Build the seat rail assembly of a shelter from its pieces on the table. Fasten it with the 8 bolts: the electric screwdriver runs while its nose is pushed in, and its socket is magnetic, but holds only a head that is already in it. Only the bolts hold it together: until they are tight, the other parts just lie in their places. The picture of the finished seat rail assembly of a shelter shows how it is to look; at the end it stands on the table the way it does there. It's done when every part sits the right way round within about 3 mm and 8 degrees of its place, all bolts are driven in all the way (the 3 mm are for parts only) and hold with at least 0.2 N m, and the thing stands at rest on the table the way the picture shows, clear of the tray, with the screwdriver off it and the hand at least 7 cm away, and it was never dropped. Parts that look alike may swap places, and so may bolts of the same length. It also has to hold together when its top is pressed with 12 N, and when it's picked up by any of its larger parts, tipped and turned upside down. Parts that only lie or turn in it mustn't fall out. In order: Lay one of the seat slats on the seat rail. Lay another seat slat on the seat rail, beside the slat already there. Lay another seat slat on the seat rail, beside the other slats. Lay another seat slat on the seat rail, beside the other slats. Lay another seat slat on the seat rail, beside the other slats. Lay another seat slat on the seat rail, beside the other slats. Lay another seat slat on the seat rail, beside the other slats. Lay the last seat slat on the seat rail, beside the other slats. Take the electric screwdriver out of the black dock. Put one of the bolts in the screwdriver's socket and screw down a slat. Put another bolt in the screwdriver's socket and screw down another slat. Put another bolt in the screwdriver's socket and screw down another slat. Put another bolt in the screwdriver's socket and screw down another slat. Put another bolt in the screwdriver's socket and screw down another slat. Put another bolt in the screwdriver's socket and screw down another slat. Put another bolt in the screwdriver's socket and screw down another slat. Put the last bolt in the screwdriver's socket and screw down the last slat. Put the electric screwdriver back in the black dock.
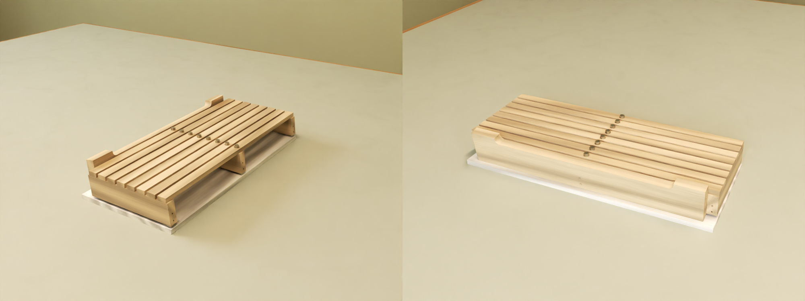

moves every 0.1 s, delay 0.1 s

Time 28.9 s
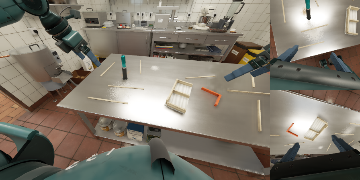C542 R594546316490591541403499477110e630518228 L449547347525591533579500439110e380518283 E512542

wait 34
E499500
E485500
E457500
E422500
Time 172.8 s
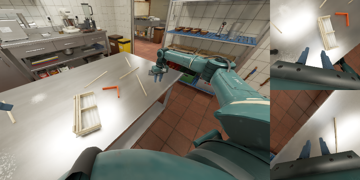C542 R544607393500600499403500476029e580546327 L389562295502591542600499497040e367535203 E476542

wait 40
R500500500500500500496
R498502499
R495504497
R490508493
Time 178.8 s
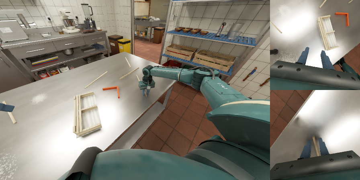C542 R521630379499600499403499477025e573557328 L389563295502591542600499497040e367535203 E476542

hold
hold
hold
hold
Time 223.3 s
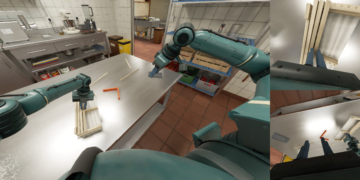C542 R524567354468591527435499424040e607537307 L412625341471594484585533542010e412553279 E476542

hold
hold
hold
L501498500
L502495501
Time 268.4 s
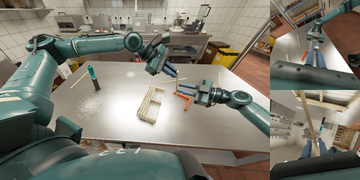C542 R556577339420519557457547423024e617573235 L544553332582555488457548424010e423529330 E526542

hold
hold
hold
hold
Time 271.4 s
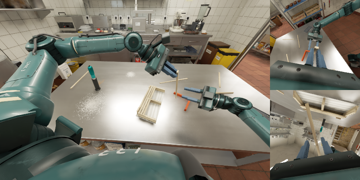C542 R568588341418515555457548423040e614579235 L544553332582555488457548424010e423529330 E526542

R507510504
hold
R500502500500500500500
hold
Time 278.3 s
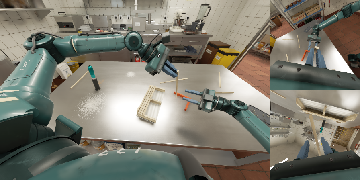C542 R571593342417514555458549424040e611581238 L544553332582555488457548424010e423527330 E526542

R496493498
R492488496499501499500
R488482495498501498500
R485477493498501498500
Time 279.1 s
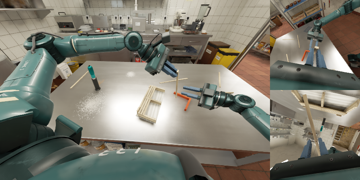C542 R564582339419517557457548424024e617575233 L544553332583555488457548424010e423527330 E526542

R488492501499500500500
R491497503499500500500
R493500503
R496501502
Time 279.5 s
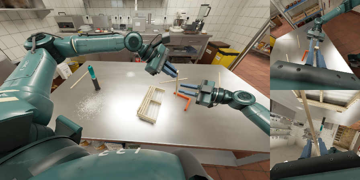C542 R558577339420519557457547423024e618573234 L544553332582555488457548424010e423528330 E526542

R498501502
hold
R500500500
R500500500500500500476
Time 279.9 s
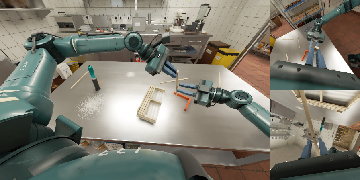C542 R556577340420519557457547423024e617573235 L544553332582555488457548424010e423528330 E526542

hold
R500500500
hold
hold
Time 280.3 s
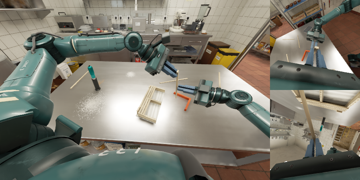C542 R556577340420519557457547423002e617573235 L544553332583555488457548424010e423528330 E526542

hold
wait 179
R500500500500500500524
hold
hold
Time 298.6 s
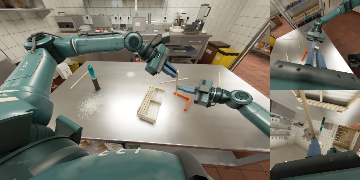C542 R557577339420519557457547423000e617573235 L544553332582555488457548424010e423528330 E526542

hold
hold
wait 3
R499499500
R498499500501499501500
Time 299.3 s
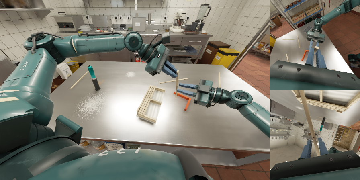C542 R557577339420519557457547423024e617573235 L544553332582555488457548424010e423528330 E526542

R497498501502499502500
R497498501502498503500
R496497501502498503500
R496498500
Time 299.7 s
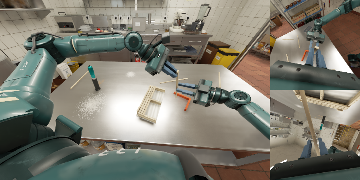C542 R556577340419516556457548423024e616574236 L544553332582555488457548424010e423528330 E526542

R497498500501499501500
hold
hold
R500500501500500500476
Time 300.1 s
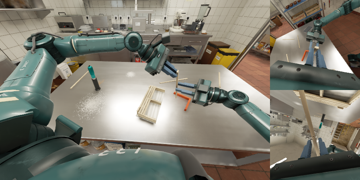C542 R554576340417514554458548423024e615576237 L544553332582555488457548424010e423528330 E526542

hold
R500500500
hold
hold
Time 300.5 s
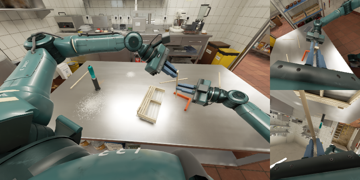C542 R554576340417514554458548423010e615576237 L544553332582555488457548424010e423528330 E526542

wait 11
L500500500500500500520
hold
hold
hold
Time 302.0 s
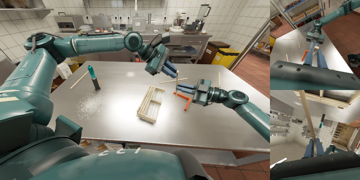C542 R554576340417514554458548423010e615576237 L544553332582555488457548424020e423528330 E526542

hold
hold
L499499500
L496497501
L490494502500499500500
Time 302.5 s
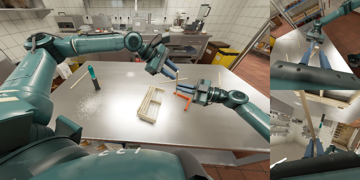C542 R554576340417514554458548423010e615576237 L544553332582555488456548424030e423528330 E526542

L483491503
L476491506497497502510
L470494509494492506500
R502501499500500499500 L465501512491487510500
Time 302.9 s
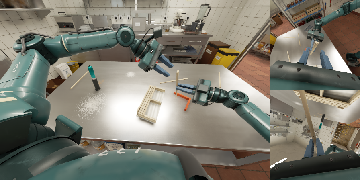C542 R554576340417514554458548423010e615576237 L536549334582557489459545421040e417528328 E526542

R505503497500500496500 L459509514487481513500
R510507494500500490500 L456515517485476514500e476494483
R517512490500500484500 L454518518485472515500
R524516485500499478500e516475487 L454518519486471514500
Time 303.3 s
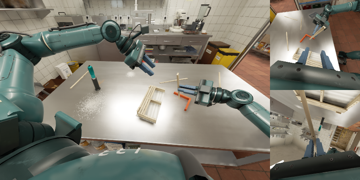C542 R557577338419522555462552423010e617573235 L518553340571570501479522405040e407526321 E526542

R529519482500498473500 L454518519486469514500
R532520481499496470500 L454518519488468513500
R533522480498495470500 L454517519490467512500
R534521480498494470500 L456514519491468510500
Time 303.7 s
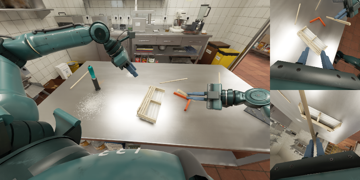C542 R570586331432552551488562422010e623564230 L498562349553584515522504402040e399526315 E526542

R535520479497493470500e508478492 L461512518493471508500
R536518479495492471500 L469511514495476507500
R536518479494490471500 L478508510497483505500
R534517480494490473500 L487504506499490503500
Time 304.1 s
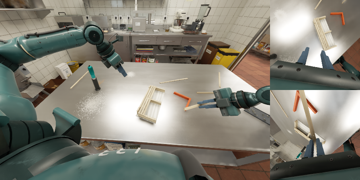C542 R585594322456579542523555420010e627555226 L483566355536590524558499418040e395528312 E526542

R530515482494491476500
R524511485494492481500 L499501500500499500500
R517508490495495488500
R510505495497497493500
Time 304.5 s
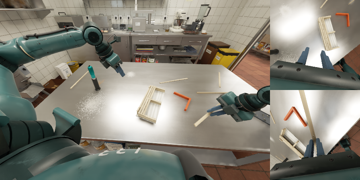C542 R596600314479593530548537421010e627551225 L480567356533591526563500422040e394529311 E526542

R504503498
hold
hold
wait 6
B500500505
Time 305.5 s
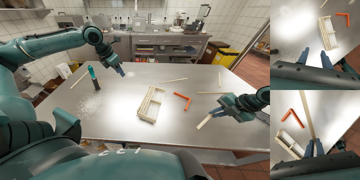C542 R598601314482594528551533421010e627550225 L480567356533591526562500422040e394529311 E526542

B500500515
B500500530
B500500543
B500500555
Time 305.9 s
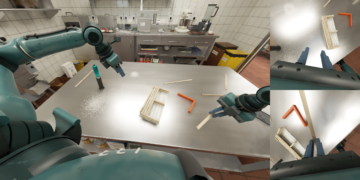C542 R598601314482594528551534421010e627550223 L480567356533591526562500422040e396529313 E526542

B500500564
B500500571
B500500574
B500500575
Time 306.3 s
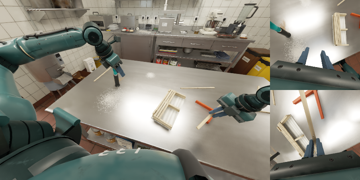C542 R598601314482594528551533421010e627550225 L480567356533591526563500422040e394529311 E526542

B500500574
B500500569
B500500561
B500500550
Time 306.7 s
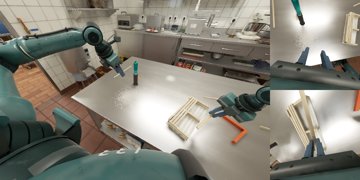C542 R598601314482594528551533421010e627550222 L480567356533591526562500422040e396529313 E526542

B500500539
B500500525
B500500512
hold
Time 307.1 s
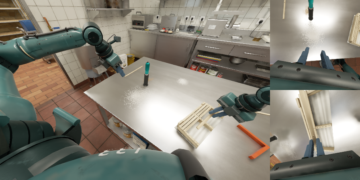C542 R598601314482594528551533421010e627550225 L480567356533591526562500422040e395529311 E526542

hold
hold
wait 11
E490500
E465500
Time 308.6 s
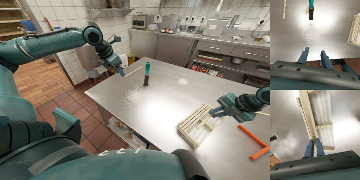C542 R598601314482594528551533421010e627550225 L480567356533591526562500422040e394529311 E526542

E431500
E400500
E382500
E382500
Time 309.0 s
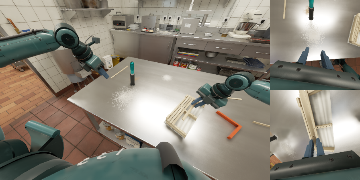C542 R576601334476594523568533434010e625550254 L452567349526591533578500438040e378529285 E513542

E400500
E433500
hold
hold
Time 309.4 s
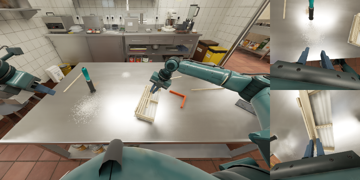C542 R523601357468594511589533470010e601550306 L404567317510591541598500478040e365529228 E488542

hold
hold
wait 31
R500502500
R501507500
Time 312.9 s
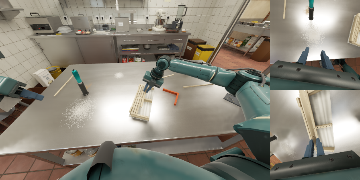C542 R516601358468594509591533474010e597550311 L400567312507591541599500483040e365529221 E485542

R501515500
R501525501
R500531501
R499531501500501500500
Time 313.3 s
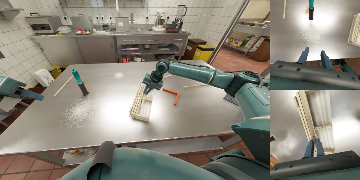C542 R517607358468594509591533474010e597553311 L400567312507591541599500483040e365529221 E485542

R498525501
R497516501
R498509501
hold
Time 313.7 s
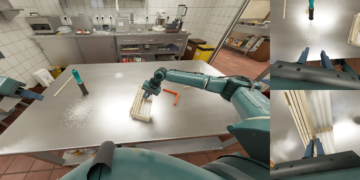C542 R516618358468594509590533474010e595557311 L400567312507591541599500483040e365529221 E485542

hold
hold
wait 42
R499501500
R498503500
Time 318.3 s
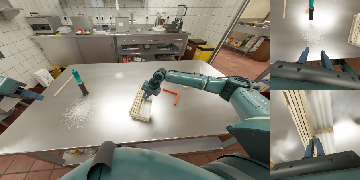C542 R516619358468594509590533474010e595557311 L400567312507591541599500483040e365529221 E485542

R497507500501499500500
R495510501
R495510502
R497508501
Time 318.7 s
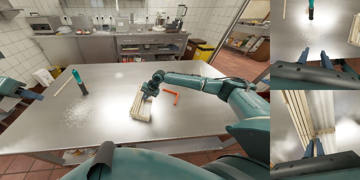C542 R514622359468594510591534475010e594559311 L400567312507591541599500483040e365529221 E485542

R499505500
R499503500
hold
hold
